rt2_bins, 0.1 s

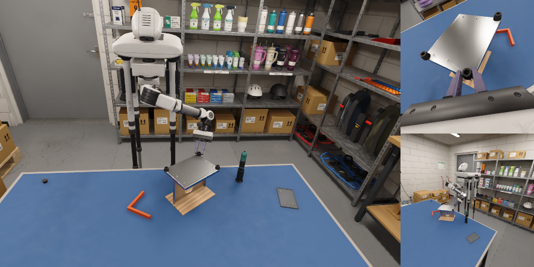R 661 295 967, 73 -25 -64, -33 -95 0, 24. Base. Camera 1711 127 1700, -86 13 -50, 12 99 7

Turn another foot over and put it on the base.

0 128 128 127 128 128 128 209 128 128 128
